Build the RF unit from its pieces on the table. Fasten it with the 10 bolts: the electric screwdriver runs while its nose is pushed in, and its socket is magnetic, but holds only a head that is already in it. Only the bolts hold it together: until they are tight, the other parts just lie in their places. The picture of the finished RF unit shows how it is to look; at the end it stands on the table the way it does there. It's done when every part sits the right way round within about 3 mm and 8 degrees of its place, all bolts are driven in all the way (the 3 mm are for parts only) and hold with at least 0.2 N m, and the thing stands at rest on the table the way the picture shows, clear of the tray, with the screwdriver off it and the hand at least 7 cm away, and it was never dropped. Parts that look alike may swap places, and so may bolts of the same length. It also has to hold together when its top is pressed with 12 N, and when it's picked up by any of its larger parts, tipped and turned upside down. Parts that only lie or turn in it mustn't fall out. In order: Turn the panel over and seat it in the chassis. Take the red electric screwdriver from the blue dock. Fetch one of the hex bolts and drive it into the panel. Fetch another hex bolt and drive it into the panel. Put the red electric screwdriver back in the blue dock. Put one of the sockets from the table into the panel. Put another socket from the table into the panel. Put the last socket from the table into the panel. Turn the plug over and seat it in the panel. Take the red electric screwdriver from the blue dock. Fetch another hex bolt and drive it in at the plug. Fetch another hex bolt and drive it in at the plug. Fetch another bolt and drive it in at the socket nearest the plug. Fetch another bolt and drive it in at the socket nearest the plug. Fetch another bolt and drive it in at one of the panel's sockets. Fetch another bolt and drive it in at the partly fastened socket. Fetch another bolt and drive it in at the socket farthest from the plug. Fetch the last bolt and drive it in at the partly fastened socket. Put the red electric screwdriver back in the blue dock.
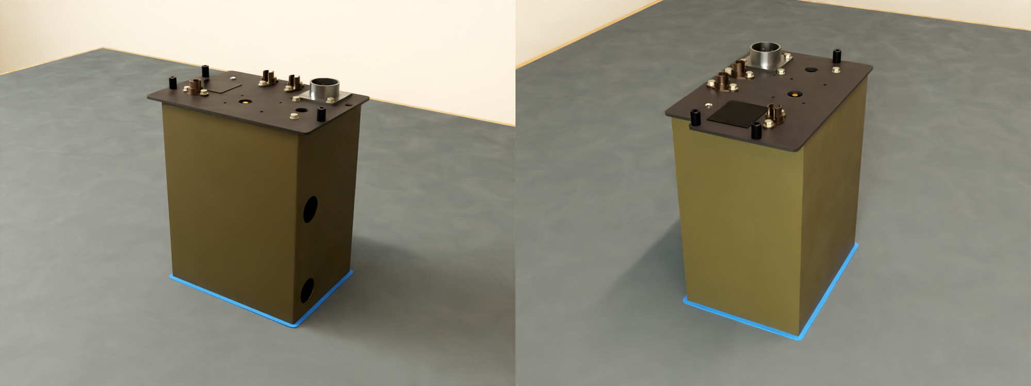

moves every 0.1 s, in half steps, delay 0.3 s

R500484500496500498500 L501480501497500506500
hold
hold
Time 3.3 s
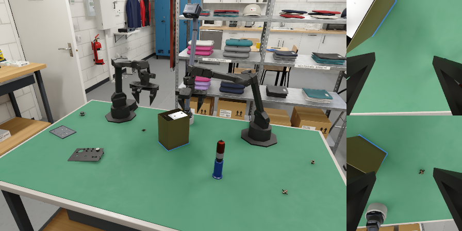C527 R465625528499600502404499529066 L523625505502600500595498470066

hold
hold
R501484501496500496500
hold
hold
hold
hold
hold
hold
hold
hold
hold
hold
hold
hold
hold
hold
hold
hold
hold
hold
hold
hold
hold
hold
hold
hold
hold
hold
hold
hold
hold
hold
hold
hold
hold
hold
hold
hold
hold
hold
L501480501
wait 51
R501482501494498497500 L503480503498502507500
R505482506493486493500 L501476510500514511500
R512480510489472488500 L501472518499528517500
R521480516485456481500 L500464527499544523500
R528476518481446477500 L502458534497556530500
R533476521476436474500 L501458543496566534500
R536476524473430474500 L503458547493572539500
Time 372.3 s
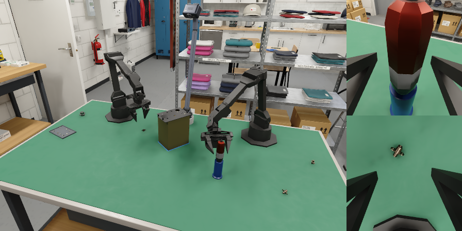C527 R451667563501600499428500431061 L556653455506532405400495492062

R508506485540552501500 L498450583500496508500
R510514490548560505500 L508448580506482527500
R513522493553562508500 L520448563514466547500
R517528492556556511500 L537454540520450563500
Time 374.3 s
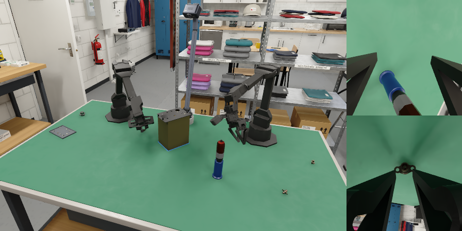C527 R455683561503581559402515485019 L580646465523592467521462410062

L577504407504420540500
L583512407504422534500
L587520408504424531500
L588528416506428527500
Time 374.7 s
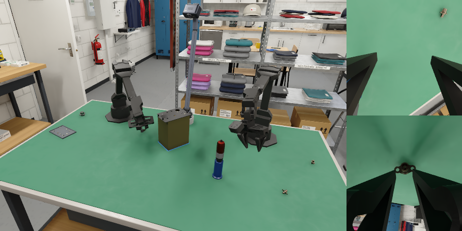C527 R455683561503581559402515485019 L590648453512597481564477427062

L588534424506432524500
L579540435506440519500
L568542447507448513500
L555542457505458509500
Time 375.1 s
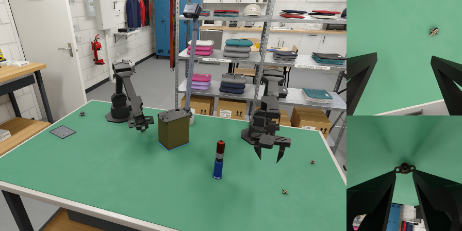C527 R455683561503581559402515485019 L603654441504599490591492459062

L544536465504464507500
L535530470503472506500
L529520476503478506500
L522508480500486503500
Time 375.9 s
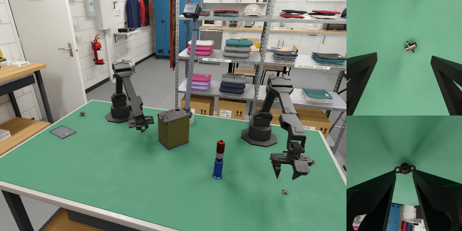C527 R455683561503581559402515485019 L619669433498600501600502496062

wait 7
R505498493
R503506494497502494500
R502514496497502491500
R500516497497502491500
R499514496
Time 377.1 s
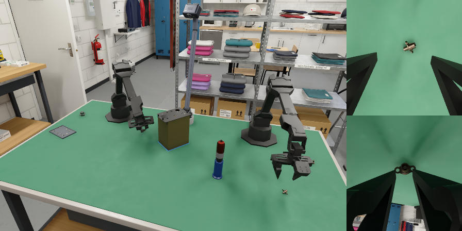C527 R455683560503581559402515485019 L619669432498600501600502497062

hold
R500502497497500497500
hold
R500498497
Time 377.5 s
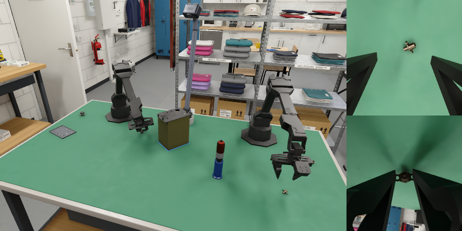C527 R455686560506581558403518485019 L619669432498600501600502497062

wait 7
R500498497499500499481
hold
hold
hold
hold
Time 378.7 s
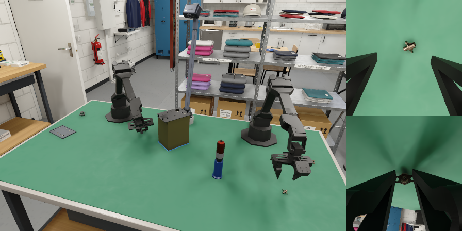C527 R455686560506581558403518485015 L619669432498600501600502497062

hold
hold
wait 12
R503476494497500497500
R506448489494500497500
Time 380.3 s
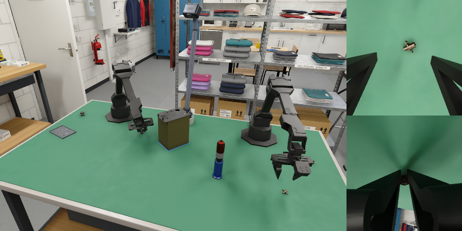C527 R455686560506581558403518485007 L619669432498600501600502497062

R508414479489500494500
R514386465481500488500
R519372450470496482500
R521366437458492476500
R528360430450490473500
R535356429444488472500
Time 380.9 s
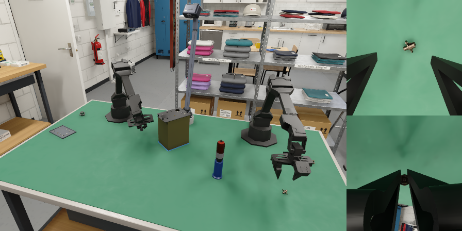C527 R456679559507582557403519484007 L619669432498600501600502497062

R541352432442488472500
R546352438441488475500
R554352444440490477500
R561352446440492477500
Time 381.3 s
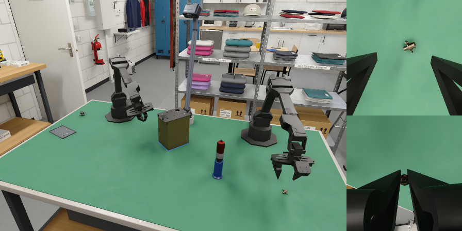C527 R459661550515591539407526475007 L619669432498600501600502497062

R572362442440494477500
R582374438443496477500
R592392431443496479500
R599408424444498481500
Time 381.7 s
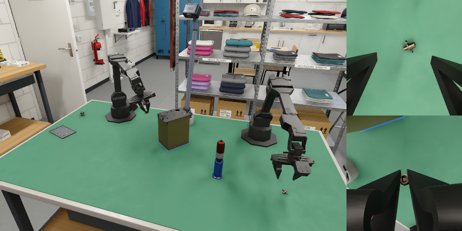C527 R466642541523596513411527462007 L619669432498600501600502497062

R601440420450498484500
R593466421458496487500
R579486429464496490500
R566498439471496492500
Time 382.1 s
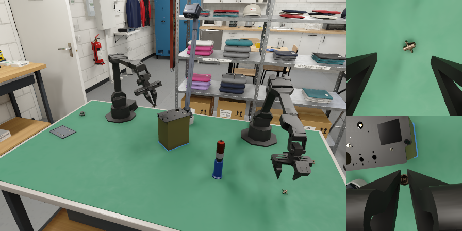C527 R479627531533594486415523453007 L619669432498600501600502497062

R547508454477496496500
R531516469
R514514479
R505510485
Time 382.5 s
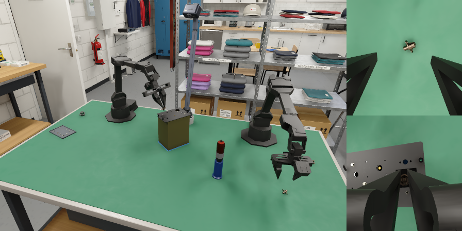C527 R491626519537588470416517448007 L619669432498600501600502497062

R499508490
hold
R497492494497502497500
hold
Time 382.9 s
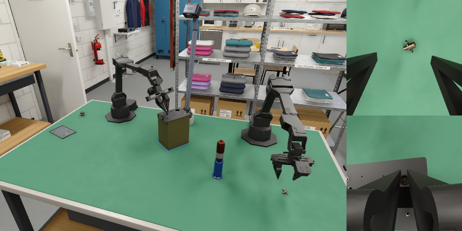C527 R495630516537586466417515446007 L619669432498600501600502497062

hold
hold
hold
hold
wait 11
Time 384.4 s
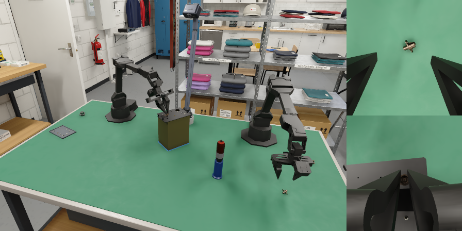C527 R495632515537586466417514446007 L619669432498600501600502498062

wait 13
R500488497
R503488500
R506492503
R507492505
R507494505
R507492507
R505492506
R504490504
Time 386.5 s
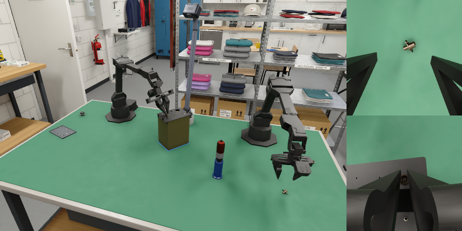C527 R495633515537586466417514447007 L619669432498600501600502498062

R503488503
R501488501
R501488499
R500486494
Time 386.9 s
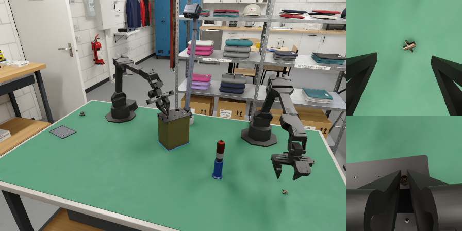C527 R495634516537587466417514447007 L619669432498600501600502498062

R499486493
R497488491
R496492490
R496492490
R496492490
